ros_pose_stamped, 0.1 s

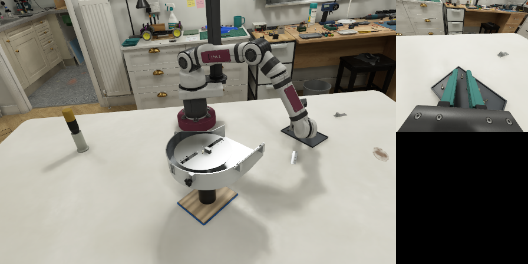R 117 417 29, -84 27 -47, 31 95 1, 20. Camera 993 50 613, -83 -4 -56, 1 100 -9
pose: {position: {x: 0.1165, y: 0.4165, z: 0.0291}, orientation: {x: -0.131, y: -0.848, z: -0.082, w: 0.507}}
gripper: {position: 0.0200}

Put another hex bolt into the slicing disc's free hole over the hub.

pose: {position: {x: 0.1158, y: 0.4181, z: 0.0251}, orientation: {x: -0.115, y: -0.851, z: -0.067, w: 0.509}}
gripper: {position: 0.0120}
